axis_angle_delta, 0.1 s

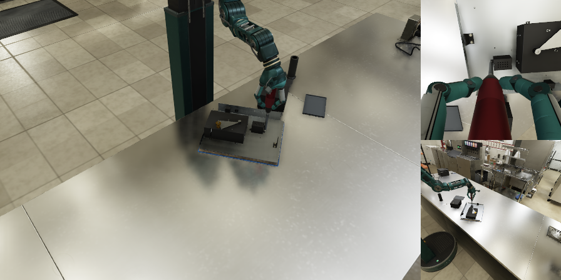R 560 -171 163, 0 0 -100, -100 1 0, 28, tips 0 -23 151, 20 11 152, -19 11 152. Base. Camera 1154 -1002 932, -54 48 -69, 67 74 0

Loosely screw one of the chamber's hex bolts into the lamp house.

position: -0.1 -0.1 -0.2; gripper: 1.4; thumb: 0.0 2.6 -1.4; index: -2.5 -2.2 -1.9; middle: 2.7 -2.3 -2.1
base: 0.0 0.0 0.0
